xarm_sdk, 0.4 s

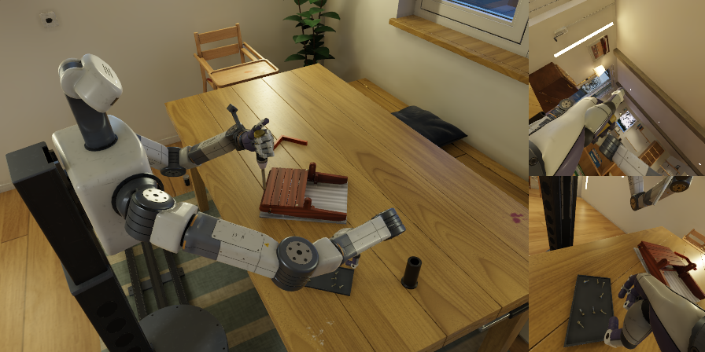R 532 -369 56, -20 -4 -98, -21 98 0, 22, tips 17 21 107, 17 73 107, 7 43 74, -10 40 66, -21 39 59. L 406 -130 408, -68 -69 25, -73 62 -28, 0, tips 68 -94 80, 22 -49 87, 5 -45 83, -11 -42 79, -29 -46 75. Base. Camera -34 -925 1037, 39 67 -63, 83 -55 -7
right.set_servo_cartesian([532.2, -368.7, 55.8, 179.8, -12.0, -167.8])
right.set_gripper_position(194)
right.move_thumb(16.6, 21.2, 106.7)
right.move_index(16.8, 72.8, 107.5)
right.move_middle(6.6, 43.4, 74.0)
right.move_ring(-9.7, 40.2, 65.6)
right.move_little(-21.2, 38.6, 59.0)
left.set_servo_cartesian([406.2, -129.8, 407.5, -48.5, -68.3, 95.9])
left.set_gripper_position(0)
left.move_thumb(67.5, -94.1, 79.7)
left.move_index(21.8, -49.4, 87.1)
left.move_middle(5.0, -44.8, 82.7)
left.move_ring(-11.2, -42.0, 78.8)
left.move_little(-28.8, -45.7, 75.0)
base.move(0.0, 0.0, 0.0)

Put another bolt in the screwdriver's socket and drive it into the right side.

right.set_servo_cartesian([532.1, -368.5, 56.4, 179.8, -11.9, -167.8])
right.set_gripper_position(196)
right.move_thumb(16.5, 21.0, 106.8)
right.move_index(16.8, 72.9, 107.4)
right.move_middle(6.6, 43.4, 73.6)
right.move_ring(-9.8, 40.5, 65.1)
right.move_little(-20.8, 38.7, 58.6)
left.set_servo_cartesian([395.7, -196.3, 414.4, -48.5, -68.5, 93.6])
left.move_thumb(64.7, -95.4, 80.1)
left.move_index(21.8, -48.4, 83.3)
left.move_middle(5.0, -44.5, 78.3)
left.move_ring(-11.4, -42.2, 75.7)
left.move_little(-28.9, -45.5, 73.7)
base.move(0.0, 0.2, 0.0)
